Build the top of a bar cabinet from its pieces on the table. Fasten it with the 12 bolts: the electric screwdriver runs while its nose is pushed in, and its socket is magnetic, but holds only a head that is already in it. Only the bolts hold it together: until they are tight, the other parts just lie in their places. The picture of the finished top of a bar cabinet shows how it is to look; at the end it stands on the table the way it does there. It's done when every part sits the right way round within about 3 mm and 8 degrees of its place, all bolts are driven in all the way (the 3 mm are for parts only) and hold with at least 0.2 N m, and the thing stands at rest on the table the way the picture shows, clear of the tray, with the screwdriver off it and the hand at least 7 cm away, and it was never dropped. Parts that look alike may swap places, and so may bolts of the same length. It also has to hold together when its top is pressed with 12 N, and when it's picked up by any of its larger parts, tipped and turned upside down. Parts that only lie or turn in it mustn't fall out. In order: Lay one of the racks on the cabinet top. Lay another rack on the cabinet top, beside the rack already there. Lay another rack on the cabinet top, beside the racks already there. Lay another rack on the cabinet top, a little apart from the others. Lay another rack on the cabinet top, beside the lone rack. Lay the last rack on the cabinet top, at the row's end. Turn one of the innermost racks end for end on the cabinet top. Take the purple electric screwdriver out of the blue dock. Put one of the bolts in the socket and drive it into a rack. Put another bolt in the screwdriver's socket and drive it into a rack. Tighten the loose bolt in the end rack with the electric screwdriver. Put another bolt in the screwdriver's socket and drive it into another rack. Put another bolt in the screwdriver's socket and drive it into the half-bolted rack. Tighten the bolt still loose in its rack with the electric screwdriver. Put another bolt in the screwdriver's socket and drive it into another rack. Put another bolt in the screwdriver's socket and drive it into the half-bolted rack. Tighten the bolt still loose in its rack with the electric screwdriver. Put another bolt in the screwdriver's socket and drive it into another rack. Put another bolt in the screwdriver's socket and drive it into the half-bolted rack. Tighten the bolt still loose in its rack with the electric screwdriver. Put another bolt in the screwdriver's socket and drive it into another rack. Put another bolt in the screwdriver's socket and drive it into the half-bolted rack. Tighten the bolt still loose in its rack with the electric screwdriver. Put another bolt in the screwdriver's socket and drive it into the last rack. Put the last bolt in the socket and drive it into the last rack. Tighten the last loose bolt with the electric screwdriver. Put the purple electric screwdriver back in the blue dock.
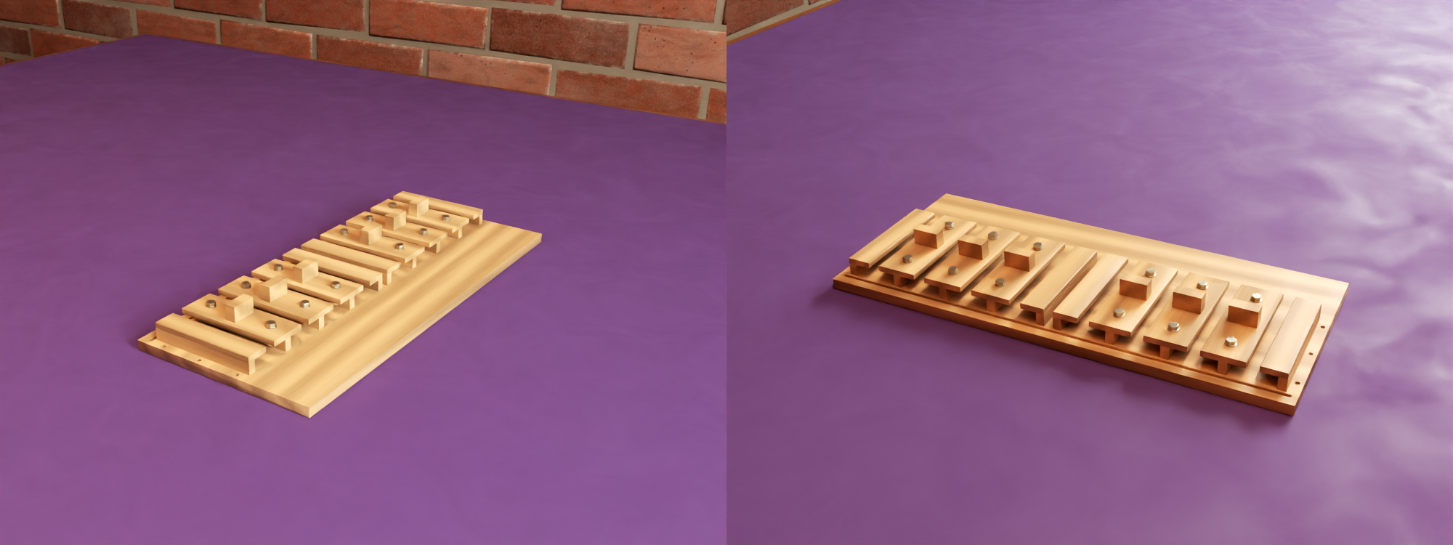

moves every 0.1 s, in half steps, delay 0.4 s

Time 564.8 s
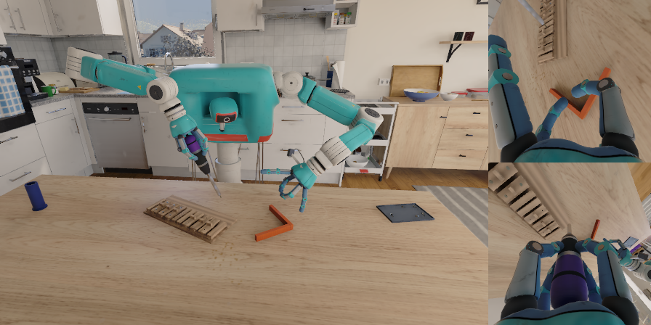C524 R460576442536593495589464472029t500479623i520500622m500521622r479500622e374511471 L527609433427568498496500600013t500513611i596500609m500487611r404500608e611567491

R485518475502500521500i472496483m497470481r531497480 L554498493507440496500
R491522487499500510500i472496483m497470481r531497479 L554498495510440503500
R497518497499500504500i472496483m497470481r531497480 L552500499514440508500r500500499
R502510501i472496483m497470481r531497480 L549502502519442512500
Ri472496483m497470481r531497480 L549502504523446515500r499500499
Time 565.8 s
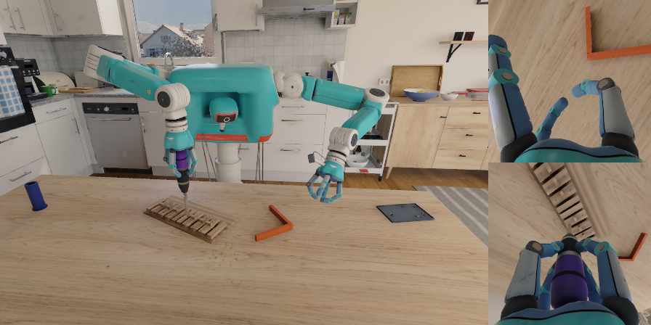C524 R452584428500600500595500470029t500479623i520500622m500521622r479500622e393511465 L557611427461580454412482544013t500513611i596500609m500487611r404500608e622551506

Ri472496484m497470481r531497480 L542502512529446521500
Ri472496484m497470481r531497480 L542502512529446521500
Ri472496483m497470481r531497480 L543502510528446519500
Ri472496483m497470481r531497480 L543500510528446519500
R499494502i472496483m497470481r531497480 L544502513526444518500
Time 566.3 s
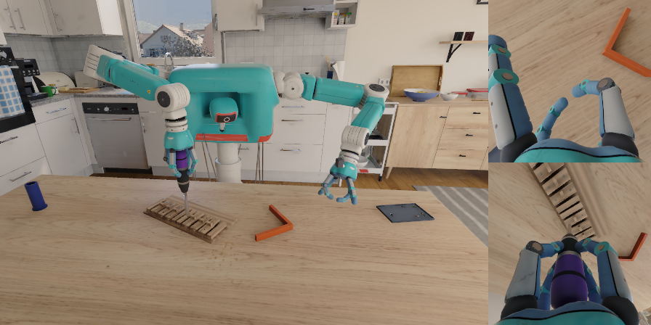C524 R452583428500600500595500470029t500479623i520500622m500521622r479500622e393511465 L569613429466584458410458489013t500513611i596500609m500487611r403500608e623548511

Ri472496483m497470481r531497480 L544502513526444518500
Ri472496483m497470481r531497480 L542500512525444516500
Ri472496483m497470481r531497480 L543500510525442516500
Ri472496483m497470481r531497480 L543502510525442516500
Ri472496483m497470481r531497480 L545502511523442515500
